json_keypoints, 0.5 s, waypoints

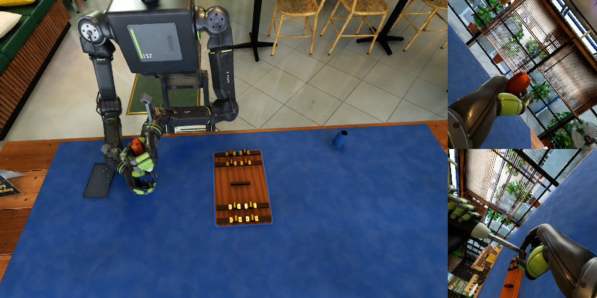R 538 -6 123, 7 99 7, 100 -7 -1, 0, tips 18 39 106, 20 52 108, 6 45 64, -10 42 57, -22 42 52. L 570 -53 301, 70 -70 11, -69 -71 -12, 0, tips 35 -64 102, 20 -37 68, 5 -36 68, -9 -32 64, -22 -30 62. Base. Camera 860 225 824, -53 0 -85, 4 100 -2
{"right": {"points": [529.5, -125.3, 114.7, 528.1, -5.3, 123.5, 548.0, -6.7, 123.3], "thumb": [18.4, 39.5, 106.5], "index": [19.5, 51.9, 108.2], "middle": [6.3, 44.6, 63.9], "ring": [-10.5, 42.3, 57.0], "little": [-21.8, 41.8, 51.8]}, "left": {"points": [485.1, 30.9, 288.2, 562.6, -60.5, 299.7, 576.4, -46.3, 302.1], "thumb": [35.1, -64.0, 102.3], "index": [20.0, -37.4, 67.9], "middle": [5.5, -36.0, 67.9], "ring": [-9.2, -32.0, 63.7], "little": [-21.7, -30.4, 61.6]}, "base": [0.0, 0.0, 0.000]}

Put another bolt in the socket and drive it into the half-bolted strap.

{"right": {"points": [529.7, -125.5, 115.3, 528.3, -5.4, 124.0, 548.2, -6.8, 123.8], "thumb": [18.9, 43.7, 104.1], "index": [20.1, 48.0, 106.0], "middle": [6.3, 44.1, 64.2], "ring": [-10.6, 42.4, 56.9], "little": [-21.4, 41.7, 52.0]}, "left": {"points": [489.6, 34.3, 289.6, 557.5, -64.6, 300.2, 572.7, -51.9, 302.6], "thumb": [34.6, -65.7, 101.5], "index": [21.4, -46.5, 57.0], "middle": [5.0, -46.1, 58.9], "ring": [-11.1, -43.0, 52.8], "little": [-21.9, -41.2, 47.5]}, "base": [0.0, 0.1, 0.000]}
